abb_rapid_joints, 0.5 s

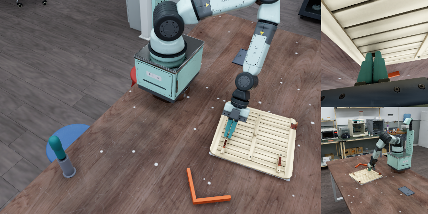R joints -35 66 -36 126 24 0 76, 361 -137 40, 6 -55 -84, 99 11 -1, 6. Camera 485 -836 903, -37 57 -73, 84 54 0
MoveAbsJ [-35.2,65.9,-36.1,126.1,23.8,-0.4,76.4], vmax, fine, tool0;
g_MoveTo 6.2;

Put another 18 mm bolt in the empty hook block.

MoveAbsJ [-34.8,66.6,-35.6,125.8,24.0,-0.8,76.5], vmax, fine, tool0;
g_MoveTo 3.8;
